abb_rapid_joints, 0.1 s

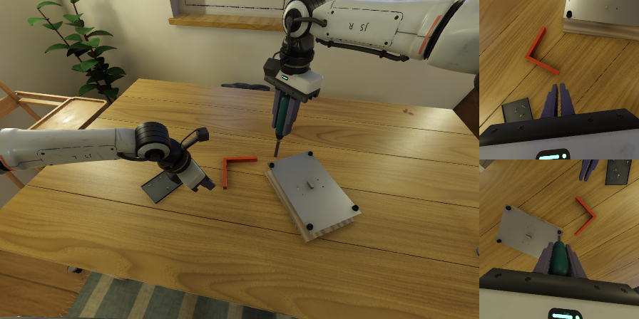R joints 103 13 -108 59 -72 84 -87, 582 -100 989, 0 0 -100, 77 64 0, 31. L joints 80 43 -101 108 -111 55 21, 479 108 843, 24 -28 -93, -76 -65 0, 7. Torso joints 386. Base. Camera 148 3 1351, 65 2 -76, 4 -100 0
T_ROB_R: MoveAbsJ [103.0,12.7,-107.9,59.0,-71.6,84.0,-86.6], vmax, fine, tool0;
T_ROB_R: g_MoveTo 30.8;
T_ROB_L: MoveAbsJ [79.6,43.2,-100.9,107.6,-110.9,54.6,21.3], vmax, fine, tool0;
T_ROB_L: g_MoveTo 7.1;
Set_torso [386.2];
Set_base [0.0,0.0,0.0];

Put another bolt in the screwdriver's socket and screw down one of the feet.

T_ROB_R: MoveAbsJ [103.1,12.7,-107.9,59.1,-71.5,84.0,-86.4], vmax, fine, tool0;
T_ROB_R: g_MoveTo 0.5;
T_ROB_L: MoveAbsJ [81.3,40.0,-100.7,103.5,-107.1,61.9,25.4], vmax, fine, tool0;
T_ROB_L: g_MoveTo 8.6;
